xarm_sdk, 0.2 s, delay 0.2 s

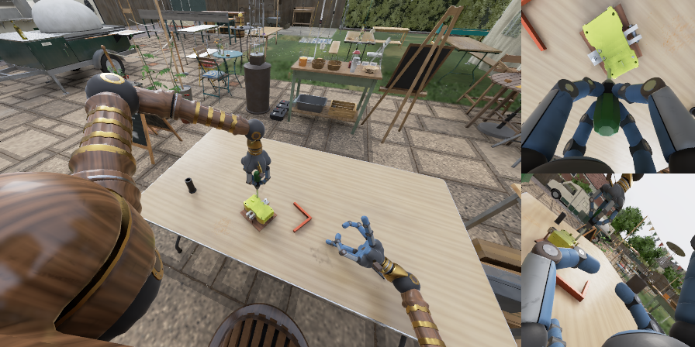R 562 -146 933, 33 92 19, 94 -34 0, 40, tips 0 -30 163, 146 0 157, 0 30 163, -146 0 157. L 641 272 990, 1 -2 -100, -99 15 -1, 25, tips 0 22 178, 22 1 179, 1 -23 178, -22 -1 178. Base. Head 23 46. Camera 109 31 1637, 64 27 -72, 38 -92 0
right.set_servo_cartesian([562.1, -146.3, 932.8, 0.4, -79.0, -110.2])
right.set_gripper_position(172)
right.move_thumb(0.0, -29.6, 163.0)
right.move_index(146.2, 0.0, 157.3)
right.move_middle(-0.3, 29.5, 162.8)
right.move_ring(-146.2, 0.1, 157.4)
left.set_servo_cartesian([641.1, 272.2, 990.1, -179.2, -1.0, -98.6])
left.set_gripper_position(109)
left.move_thumb(0.0, 21.9, 177.6)
left.move_index(22.4, 0.9, 178.8)
left.move_middle(1.3, -22.7, 178.0)
left.move_ring(-21.6, -0.9, 177.7)
base.move(0.0, 0.0, 0.0)
head.move(22.6, 45.8)

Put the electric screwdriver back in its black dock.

right.set_servo_cartesian([562.3, -146.1, 932.7, 0.2, -78.9, -110.1])
right.set_gripper_position(171)
right.move_thumb(0.0, -29.2, 162.7)
right.move_index(146.1, 0.0, 157.4)
right.move_middle(-0.3, 29.7, 162.7)
right.move_ring(-146.3, 0.2, 157.3)
left.set_servo_cartesian([641.2, 272.5, 987.4, -179.3, -0.8, -98.5])
left.set_gripper_position(44)
left.move_thumb(2.0, -4.1, 160.6)
left.move_index(-16.6, 1.5, 151.8)
left.move_middle(0.0, 16.3, 149.9)
left.move_ring(15.5, -2.2, 151.7)
head.move(22.5, 45.8)
